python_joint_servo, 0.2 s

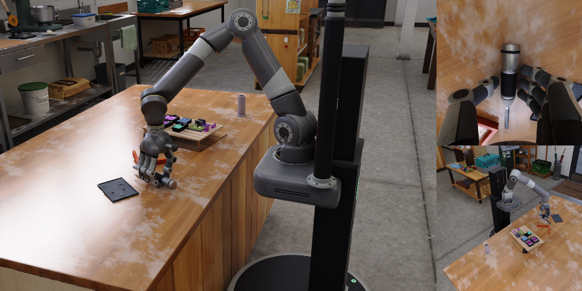R joints 24 31 52 115 -47 58 -38, 512 153 27, 0 1 -100, 37 93 1, 39, tips 0 -33 176, 30 31 178, 0 30 178, -30 30 178. Torso joints 588. Base. Camera -206 1396 751, 34 -86 -39, -93 -36 -2
arm.servo_j([0.427, 0.540, 0.911, 2.007, -0.827, 1.007, -0.666])
arm.gripper.move(0.039)
arm.move_thumb(0.000, -0.033, 0.176)
arm.move_index(0.030, 0.031, 0.178)
arm.move_middle(0.000, 0.030, 0.178)
arm.move_ring(-0.030, 0.030, 0.178)
torso.move(0.588)
base.move(0.000, 0.000, 0.000)

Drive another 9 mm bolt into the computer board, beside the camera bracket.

arm.servo_j([0.428, 0.540, 0.911, 2.007, -0.826, 1.007, -0.667])
arm.gripper.move(0.033)
arm.move_thumb(0.000, -0.027, 0.176)
arm.move_index(0.030, 0.025, 0.178)
arm.move_middle(0.000, 0.026, 0.178)
arm.move_ring(-0.030, 0.025, 0.178)
